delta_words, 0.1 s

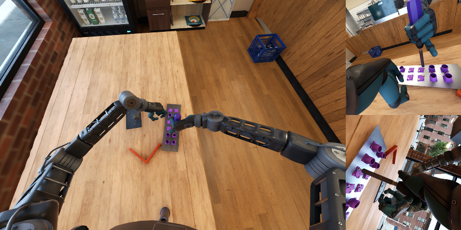R -16 561 248, -67 29 68, -71 0 -70, 0, tips 65 96 79, 21 29 72, 5 27 64, -12 30 64. L -79 645 270, 11 97 -23, -91 0 -42, 3, tips 18 -33 107, 18 -60 108, 6 -43 74, -10 -41 66. Base. Head 7 66. Camera 706, 0 91 41, 100 0 0

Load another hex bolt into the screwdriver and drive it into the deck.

R left 1 down 2 tipaway 0t499500501i500501496m500503497r500502495 L right 0 close 1t500500500i500500500m500500500r500500500 B500500500
